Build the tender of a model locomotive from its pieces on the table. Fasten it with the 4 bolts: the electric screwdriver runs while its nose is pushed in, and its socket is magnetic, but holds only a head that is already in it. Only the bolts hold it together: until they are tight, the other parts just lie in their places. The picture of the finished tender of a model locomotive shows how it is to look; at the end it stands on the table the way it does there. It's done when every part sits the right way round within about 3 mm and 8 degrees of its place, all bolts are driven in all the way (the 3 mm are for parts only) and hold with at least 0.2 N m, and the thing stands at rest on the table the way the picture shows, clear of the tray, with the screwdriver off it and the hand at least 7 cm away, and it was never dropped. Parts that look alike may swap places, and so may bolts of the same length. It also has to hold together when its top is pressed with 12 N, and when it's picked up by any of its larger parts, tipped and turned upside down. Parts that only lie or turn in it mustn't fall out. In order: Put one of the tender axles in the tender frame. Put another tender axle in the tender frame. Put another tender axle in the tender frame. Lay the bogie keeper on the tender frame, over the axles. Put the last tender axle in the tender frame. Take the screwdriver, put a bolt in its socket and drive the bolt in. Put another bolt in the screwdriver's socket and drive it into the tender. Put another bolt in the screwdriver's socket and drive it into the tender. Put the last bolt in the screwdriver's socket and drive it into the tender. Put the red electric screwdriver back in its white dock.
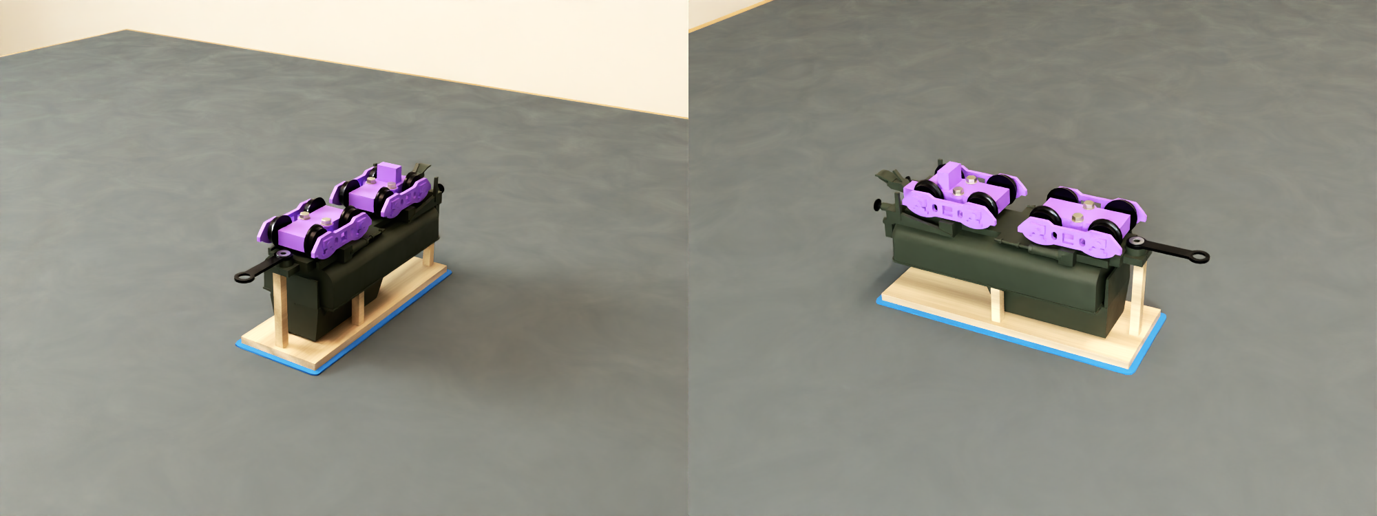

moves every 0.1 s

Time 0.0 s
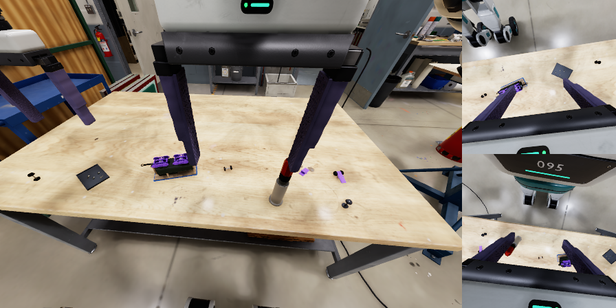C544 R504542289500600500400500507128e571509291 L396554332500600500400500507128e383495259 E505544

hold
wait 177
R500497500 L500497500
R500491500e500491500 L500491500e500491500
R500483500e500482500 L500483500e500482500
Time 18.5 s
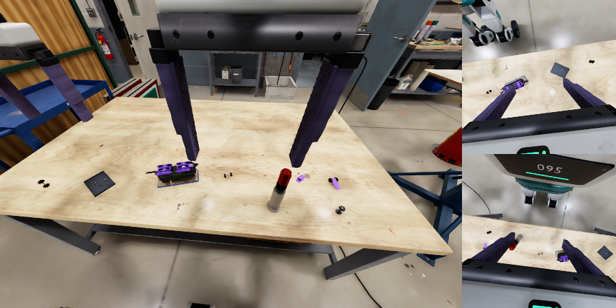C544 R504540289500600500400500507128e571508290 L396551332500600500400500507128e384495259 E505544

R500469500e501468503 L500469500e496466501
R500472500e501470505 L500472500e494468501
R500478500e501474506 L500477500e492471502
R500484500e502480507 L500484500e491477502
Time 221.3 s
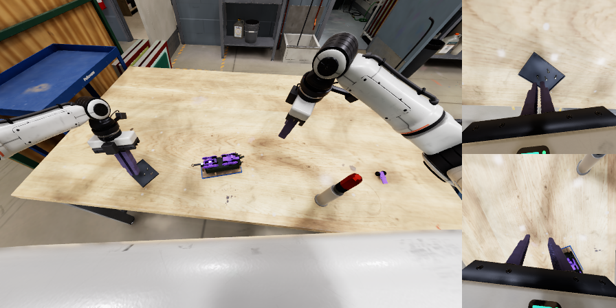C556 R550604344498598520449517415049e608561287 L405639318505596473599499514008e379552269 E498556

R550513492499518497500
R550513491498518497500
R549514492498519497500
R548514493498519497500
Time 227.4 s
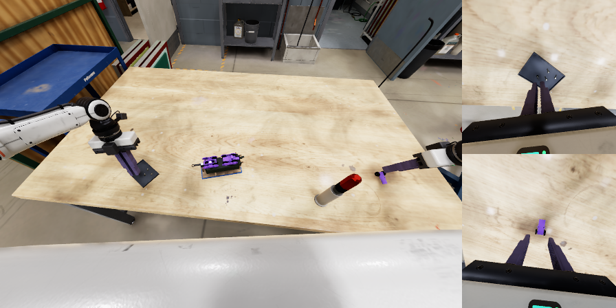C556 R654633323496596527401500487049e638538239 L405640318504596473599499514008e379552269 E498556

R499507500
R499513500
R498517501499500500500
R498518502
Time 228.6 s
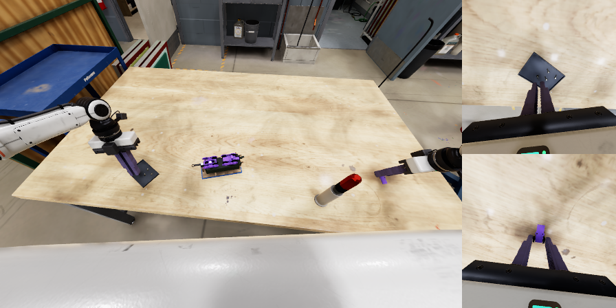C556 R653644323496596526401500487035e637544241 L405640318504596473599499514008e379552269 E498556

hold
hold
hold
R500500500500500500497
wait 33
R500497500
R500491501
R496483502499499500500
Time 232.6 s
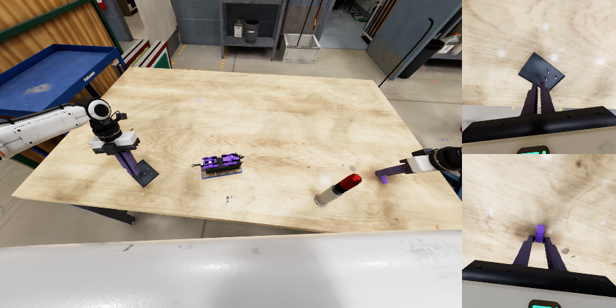C556 R653643324496596526401499487032e637544241 L405640318504596473599499514008e379552269 E498556

R489475504497498501500
R479472508494497503500
R467476513491495505500
R459480517489493506500
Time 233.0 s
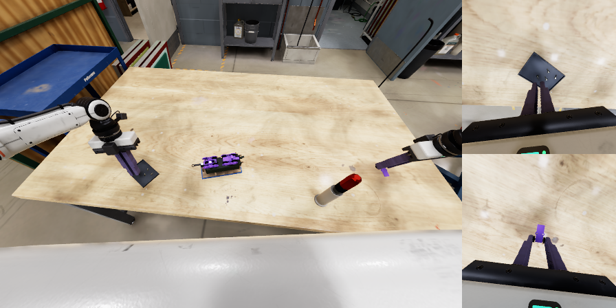C556 R644632327491598518402494483032e637545244 L405640318504596473599499514008e379552269 E498556

R457481519489493506500e489522535
R456481519489493506500
R454480518488492506500
R454481518488492506500
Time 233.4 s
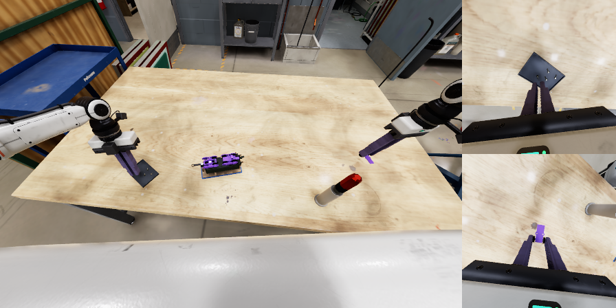C556 R628624334483598502405484475032e630553260 L405640318504596473599500514008e379552269 E498556

R455481519488492506500
R455482516490492505500
R454483512493491503500
R454486507498490500500
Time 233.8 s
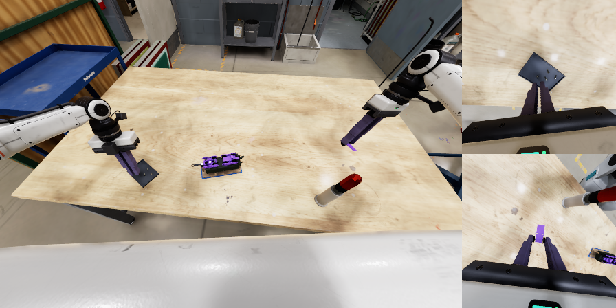C556 R608616341476596484410472467032e619555278 L405640318504596473599500514008e379552269 E498556

R453489503503489498500
R452490501506489497500e498501501
R450490501507488497500
R449489502508488497500
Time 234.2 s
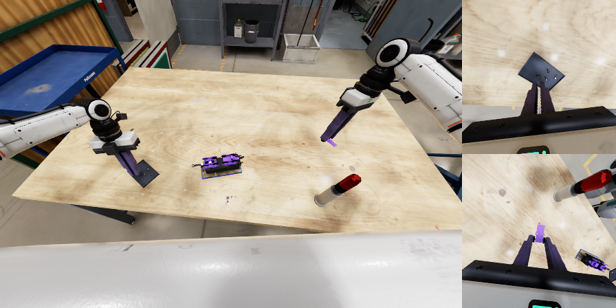C556 R584610342483598486417478449032e616556280 L405640318504596473599499514008e379553269 E498556

R449490502508488497500
R449489501507488497500
R450490501507488496500
R450491501508488496500 L500500500
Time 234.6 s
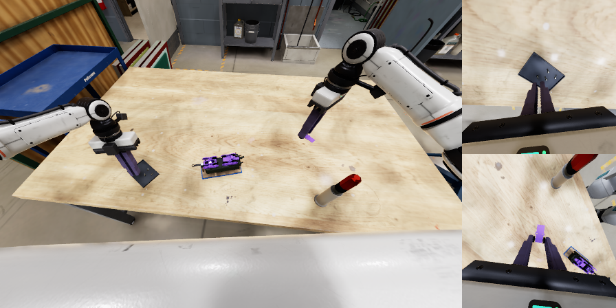C556 R562606343491599495427490432032e610558286 L405640318504596473599500514008e379553269 E498556

R449490501508488497500e481493519
R450489501507488497500e480486521
R451489501507488496500
R450489500507488497500
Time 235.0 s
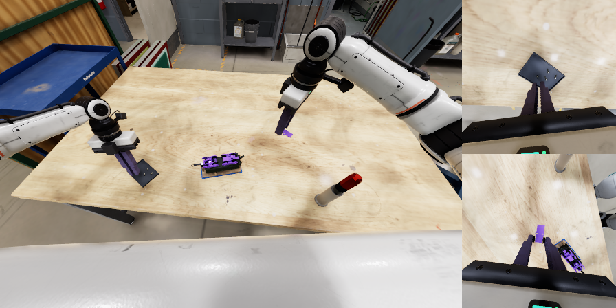C556 R540601343497600506441503420032e600553295 L405639318504596473599500514008e379552269 E498556

R450489500508488497500e471486519
R450489501508488497500
R450488501508488496500
R450489501507488496500e461488515
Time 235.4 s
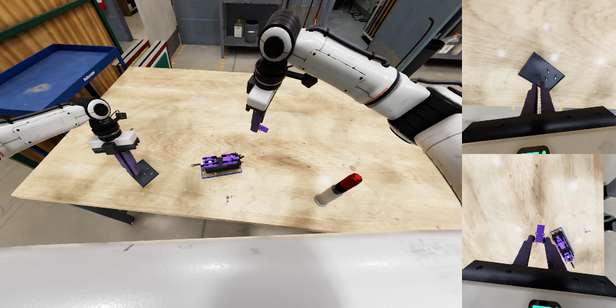C556 R521596343500599516454514412032e585549303 L405639318504596473599500514008e379552269 E498556

R450489500507488497500
R452493498506487497500
R457501493503487497500
R463513488499486498500
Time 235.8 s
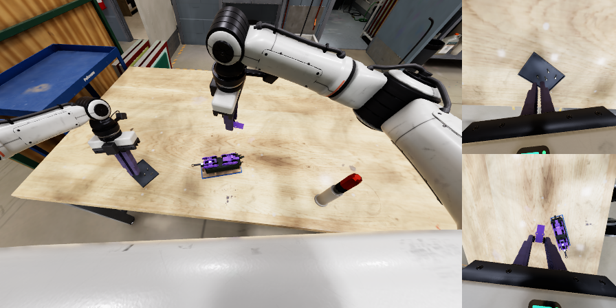C556 R499593342502597525473525407032e567545307 L405640318504596473599500514008e379552269 E498556

R468525483494485499500
R472531480491485499500
R474532479490485499500
R475532479489485499500
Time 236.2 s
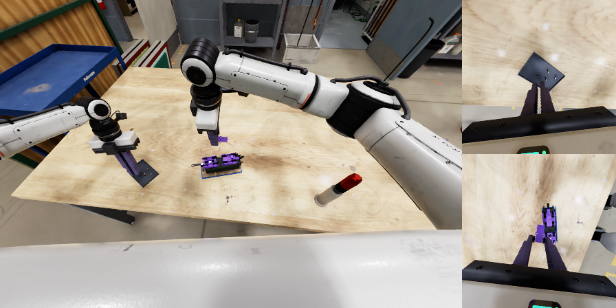C556 R486604334500599516495516401032e557550306 L405640318504596473599500514008e379552269 E498556

R476532480489485499500
R480531484492488499500
R486529489495491499500
R492524494497495500500
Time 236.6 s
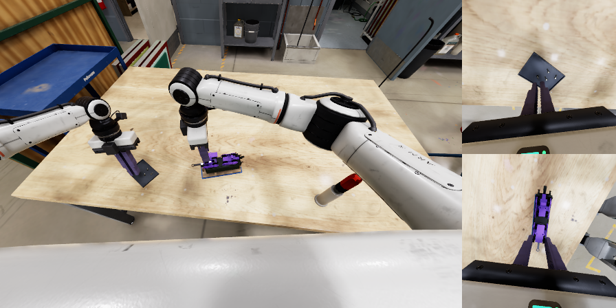C556 R476619326501600501517501401032e547556304 L405640318504596473599500514008e379552269 E498556

R497517498
R500509501
hold
hold
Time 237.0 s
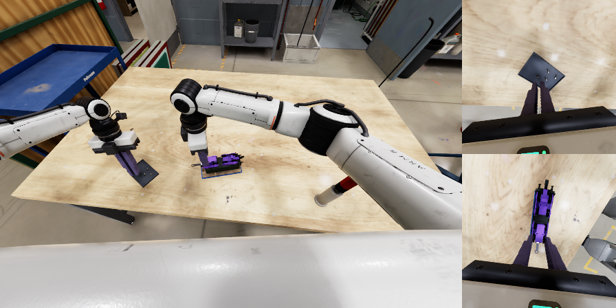C556 R475624325501600500518499402032e547558303 L405640318504596473599499514008e379552269 E498556

R500500500
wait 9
R500501500
R500502500
R500504500500499499500
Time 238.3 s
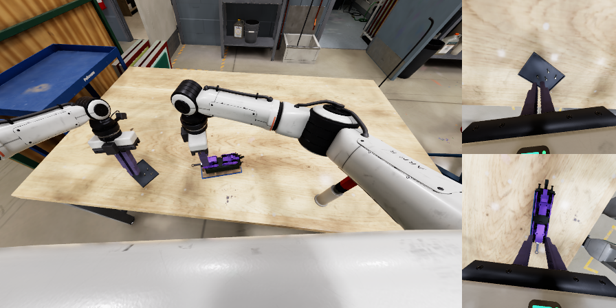C556 R475625325501600500518500402032e547559303 L405640318504596473599499514008e379552269 E498556

R499505500
R499506500
R500506501
R500504501
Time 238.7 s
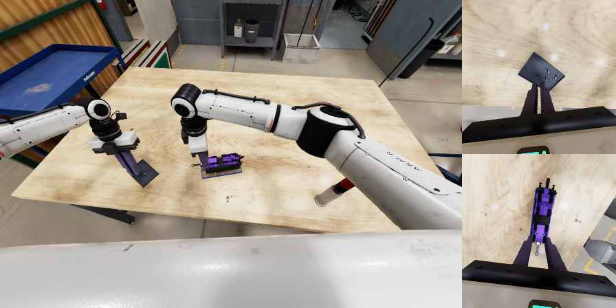C556 R475627326501600500518499402032e546560302 L405640318504596473599499514008e379552269 E498556

R500502500
hold
hold
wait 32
R500501500500500500507
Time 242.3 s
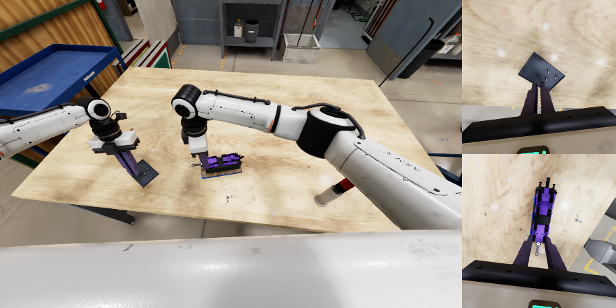C556 R475628326501600500518500402032e546560302 L405640318504596473599499514008e379552269 E498556

hold
hold
hold
hold
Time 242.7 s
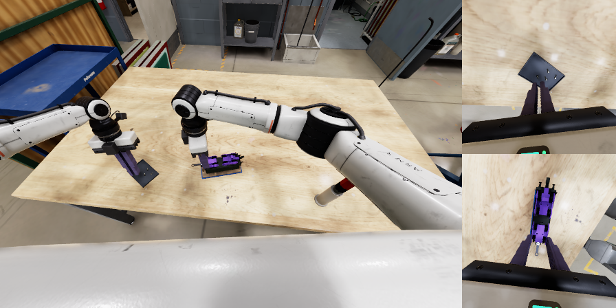C556 R475628326501600500518500402039e546560302 L405640318504596473599499514008e379552269 E498556

hold
hold
R500500500
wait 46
R500498500
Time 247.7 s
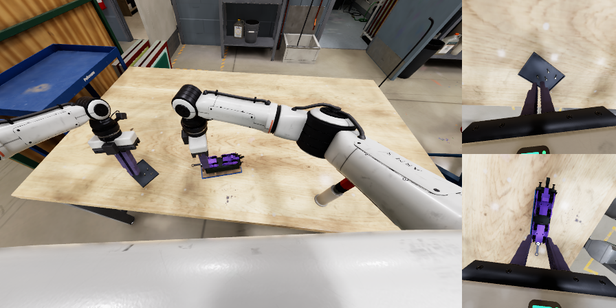C556 R475628325501600500518500402039e546560302 L405640318504596473599499514008e379552269 E498556

R499492500
R501484500
R505476500500498500500e507486505
R515475498500496500517
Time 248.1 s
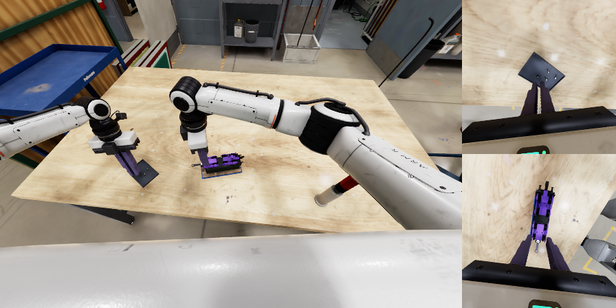C556 R476623325501600500519500402039e547557304 L405640318504596473599499514008e379552269 E498556

R526478493500493500500
R536483490500490500500
R542486489499489500500
R545488488499488499500
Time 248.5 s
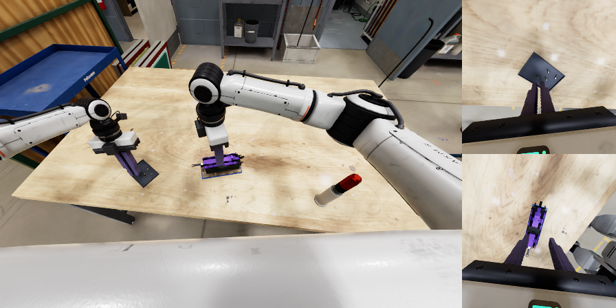C556 R490613322500600501532500405056e563555305 L405640318505596473599499514008e379552269 E498556

R546488487499488499500
R546486487499488499500
R545485487499488500500
R545486487499487500500
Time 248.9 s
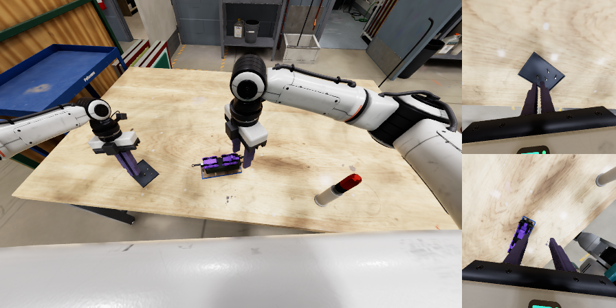C556 R510607317500600501549500413056e583553303 L405640318505596473599499514008e379552269 E498556

R546486487499487499500e545482486
R546486486499488499500e545475483
R545486486499488499500
R545486486499488499500
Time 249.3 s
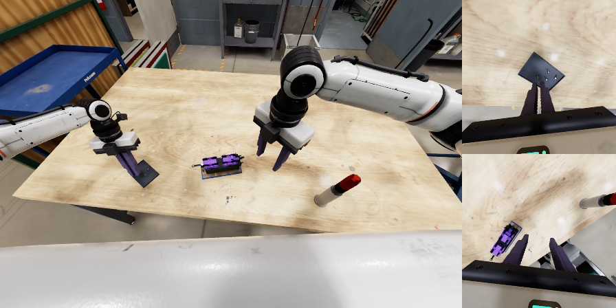C556 R530602311501600501565500424056e602546295 L405641318505596473599499514008e379553269 E498556

R546486486499488500500
R546486486499488500500
R546486488499488499500
R545486489500487499500
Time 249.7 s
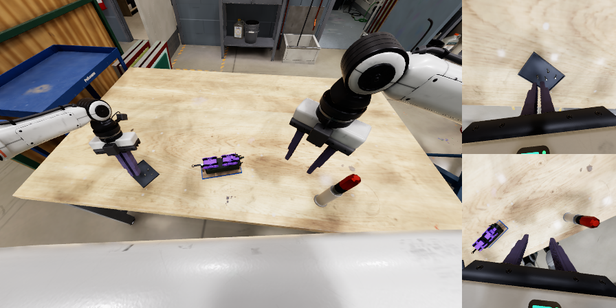C556 R550596305500600500578500437056e619542281 L405641318505596473599499514008e379553269 E498556

R544486488499487500500
R545486487499488500500
R546486488500488499500
R545487488500489499500
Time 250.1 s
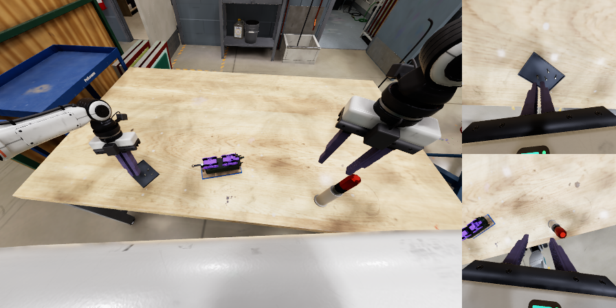C556 R568590301500600500587500451056e632538261 L405641318505596473599499514008e379553269 E498556

R543489489499489499500
R535495491499490500500
R524504493499493500500
R513509496
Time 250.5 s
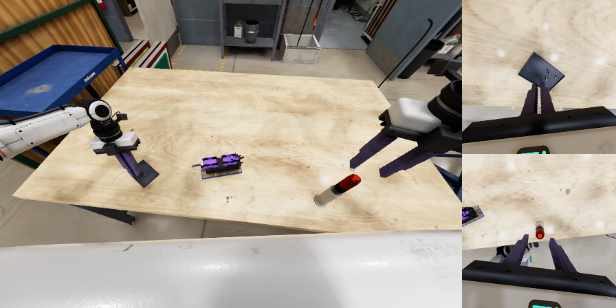C556 R585587296500600500594500466056e637535244 L405641318505596473599499514008e379553269 E498556

R505510499500499499500
R501508500
hold
hold
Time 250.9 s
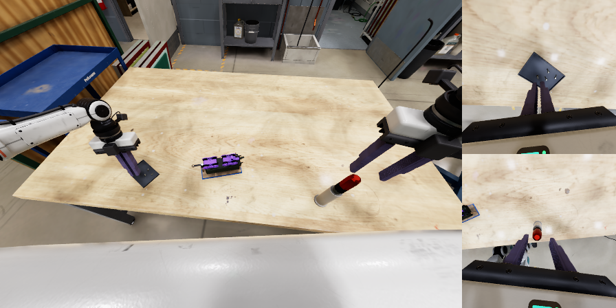C556 R587590296501600500594499466056e638535243 L405641318504596473599499514008e379553269 E498556

hold
R500500501
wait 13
R500501500
R499505500500499500500 L500503500500502500500
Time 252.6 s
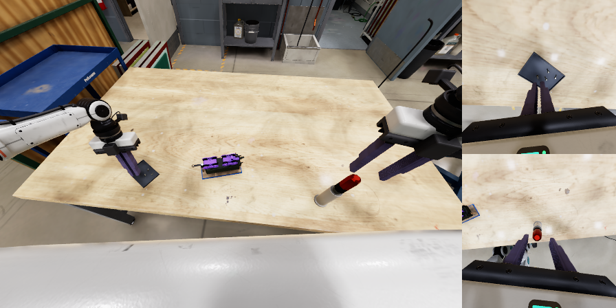C556 R587590296501600500594499466056e638535243 L405641318504596473599499514008e379553269 E498556

R497510499500498500500 L500506500500503500500
R497518499500497500500 L499510499500504500500
R497525499500497500500 L498512499500505500500
R498530499500498500500 L499511500500504500500
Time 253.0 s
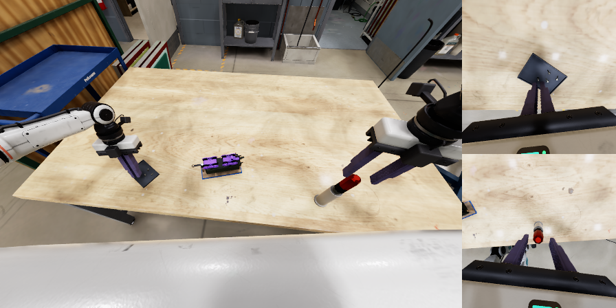C556 R585598296501600499595499470056e638536243 L404645318503596472600499508008e380554269 E498556

R499532499 L500508500
R499529500501499500500 L500505500
R499523500
R499514500 L500501500
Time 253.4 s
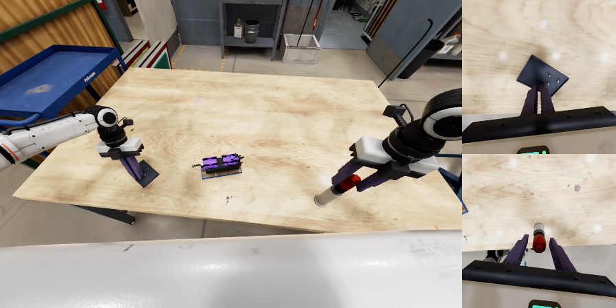C556 R585611296501600500596499471056e638537243 L404647318502596473600499507008e381555270 E498556

R500507500
R500503501
hold
hold
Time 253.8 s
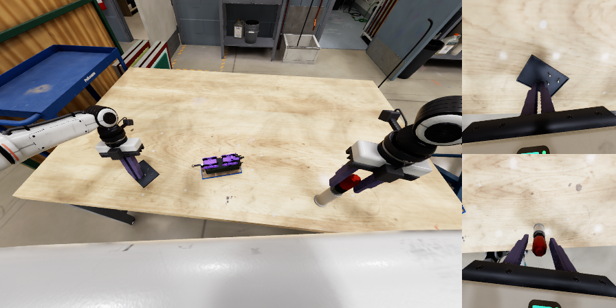C556 R585613296501600500596499471056e637538243 L404647318502596473600499507008e381555270 E498556

R500500500500500501460 L500501500500501500492
R500500500500500501460
R500500500500500500460 L500501500500500500500
hold
